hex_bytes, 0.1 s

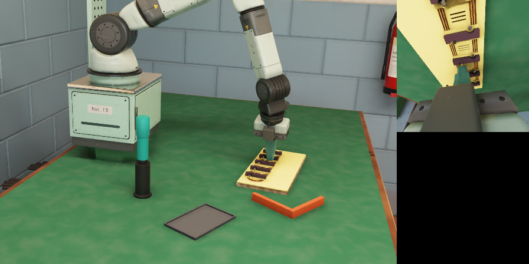R 239 510 1391, 9 97 23, -93 0 36, 0. Camera 552, 1 31 95, 100 -4 0

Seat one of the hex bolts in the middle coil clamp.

8017FD80B800800800FE9
